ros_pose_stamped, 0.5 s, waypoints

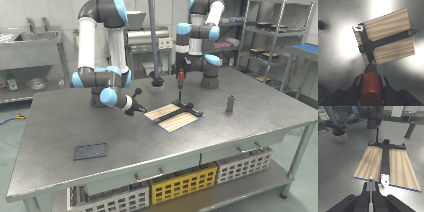R 413 -229 95, -40 70 -59, 87 50 0, 2. L 297 48 218, 0 0 -100, 0 -100 0, 35. Camera 1451 -522 700, -82 31 -48, 35 94 0
right_pose: {position: {x: 0.4125, y: -0.2287, z: 0.0950}, orientation: {x: -0.445, y: -0.772, z: -0.228, w: 0.393}}
right_gripper: {position: 0.0017}
left_pose: {position: {x: 0.2970, y: 0.0484, z: 0.2177}, orientation: {x: -1.000, y: -0.001, z: 0.000, w: 0.001}}
left_gripper: {position: 0.0352}

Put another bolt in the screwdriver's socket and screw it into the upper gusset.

right_gripper: {position: 0.0000}
left_pose: {position: {x: 0.2964, y: 0.0491, z: 0.2152}, orientation: {x: -1.000, y: -0.001, z: 0.000, w: 0.001}}
left_gripper: {position: 0.0003}
